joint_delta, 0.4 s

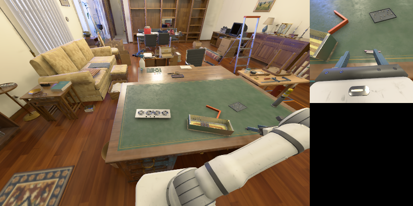R joints 78 53 80 61 56 58, 355 -628 84, 75 1 -67, 4 -100 4, 74. Torso joints 430. Base. Camera 7 140 709, 74 -9 -66, -12 -99 0

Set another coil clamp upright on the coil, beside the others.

R532579437596512476500 B500500500
